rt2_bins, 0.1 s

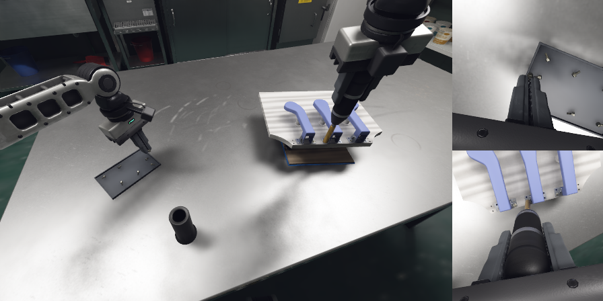R 440 -267 1003, 17 -12 -98, -4 -99 12, 37. L 520 194 803, 0 -16 -99, -80 59 -10, 2. Base. Head -4 48. Camera 118 -5 1220, 67 -5 -74, -7 -100 0

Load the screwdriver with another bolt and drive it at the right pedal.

0 122 131 127 123 119 128 193 124 111 133 105 133 140 255 128 128 128 128 128
